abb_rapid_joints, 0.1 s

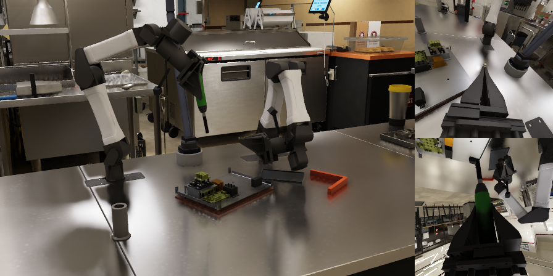R joints 54 -18 89 60 86 -1, 233 -48 1059, 39 64 -66, -84 54 3, 30. L joints 6 20 134 76 14 38, 220 109 888, -29 -94 -15, -96 30 0, 1. Camera 1538 -589 1307, -89 38 -26, 40 92 -2
T_ROB_R: MoveAbsJ [53.6,-18.1,89.1,60.1,86.3,-1.1], vmax, fine, tool0;
T_ROB_R: g_MoveTo 30.4;
T_ROB_L: MoveAbsJ [6.3,20.2,134.4,76.3,13.9,38.5], vmax, fine, tool0;
T_ROB_L: g_MoveTo 1.4;

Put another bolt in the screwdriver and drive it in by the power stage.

T_ROB_R: MoveAbsJ [58.6,-11.2,84.1,58.2,87.2,-1.1], vmax, fine, tool0;
T_ROB_R: g_MoveTo 20.3;
T_ROB_L: g_MoveTo 0.0;
